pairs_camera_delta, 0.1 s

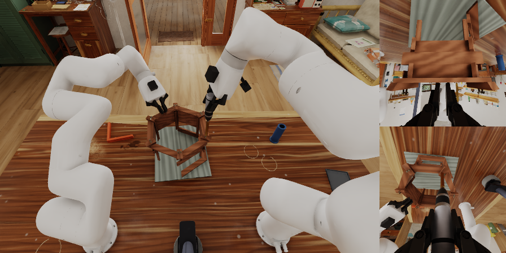R 71 -84 624, -34 66 67, 21 75 -63, 30. L -128 -85 855, 49 87 -1, 81 -46 37, 11. Camera 804, 0 -64 -77

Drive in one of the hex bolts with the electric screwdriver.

R: position x=+0 y=+1 z=+1 rotation rx=+0.1 ry=+0.0 rz=+0.0 grip=-29 | L: position x=-1 y=+5 z=+5 rotation rx=-0.1 ry=-0.4 rz=+0.1 grip=+1
